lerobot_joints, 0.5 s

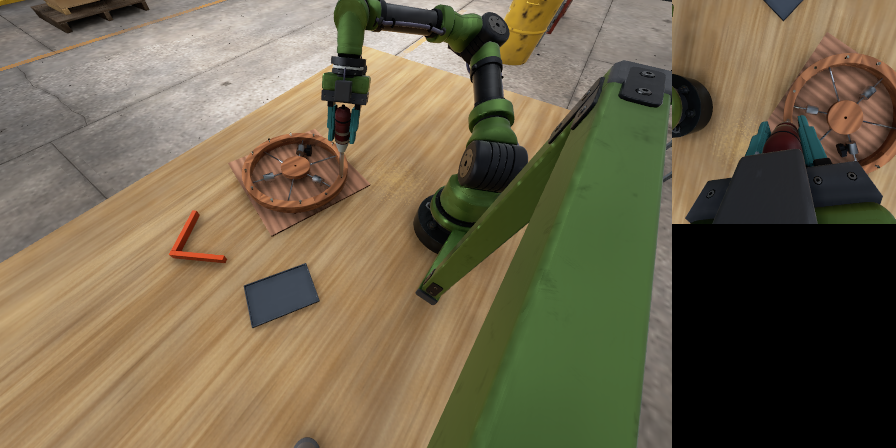R joints 65 74 111 115 -82 108 -93, 305 54 178, -16 33 -93, 90 43 0, 39. Camera 23 444 534, 34 -44 -83, -79 -61 0
{"j1.pos": 64.6, "j2.pos": 73.5, "j3.pos": 110.6, "j4.pos": 115.4, "j5.pos": -82.3, "j6.pos": 108.5, "j7.pos": -92.6, "grip.pos": 42}

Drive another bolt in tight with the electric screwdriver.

{"j1.pos": 64.4, "j2.pos": 74.0, "j3.pos": 109.6, "j4.pos": 116.1, "j5.pos": -82.8, "j6.pos": 107.8, "j7.pos": -92.1, "grip.pos": 31}
